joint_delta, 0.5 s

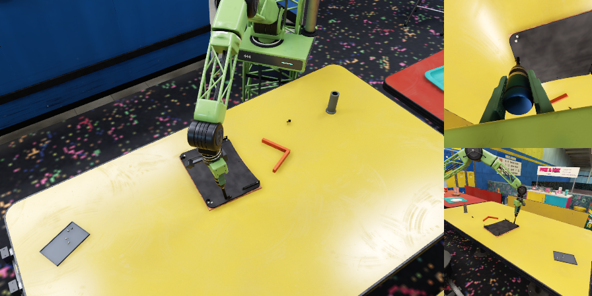R joints -3 52 76 8 58 42, 995 82 910, -11 11 -99, -69 -73 0, 36. Torso joints 630. Base. Camera 1764 400 1971, -63 -25 -73, -34 94 -3

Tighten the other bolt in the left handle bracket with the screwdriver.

R514524451528562476464 B500500500
